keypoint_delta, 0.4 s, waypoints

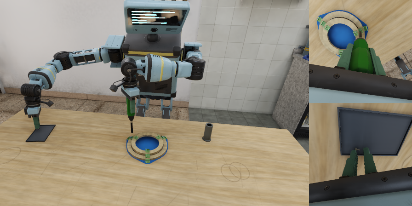R -648 623 863, -4 99 -13, 39 -11 -91, 15. L -104 452 782, 0 100 1, -50 -1 87, 33. Base. Camera 656, 1 47 88, 100 -2 0

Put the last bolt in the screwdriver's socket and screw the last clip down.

R498501487528499532491505526 L500499501516500470484499527 B500500500
